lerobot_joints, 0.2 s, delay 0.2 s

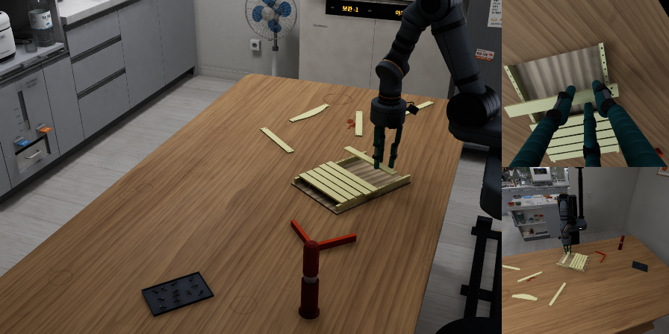R joints 9 11 20 140 -5 23 -113, 444 -108 74, 0 0 -100, -100 5 0, 35. Torso joints 703. Base. Camera 183 1482 945, 35 -80 -49, -92 -39 -2
{"j1.pos": 9.1, "j2.pos": 10.9, "j3.pos": 20.3, "j4.pos": 140.1, "j5.pos": -5.4, "j6.pos": 22.9, "j7.pos": -113.4, "grip.pos": 28, "t1.pos": 703.0, "forward.pos": 0.0, "left.pos": 0.0, "turn_left.pos": 0.0}

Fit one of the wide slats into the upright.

{"j1.pos": 9.4, "j2.pos": 11.1, "j3.pos": 21.4, "j4.pos": 140.7, "j5.pos": -4.9, "j6.pos": 20.8, "j7.pos": -113.4, "grip.pos": 24, "t1.pos": 703.0, "forward.pos": 0.0, "left.pos": 0.1, "turn_left.pos": 0.0}
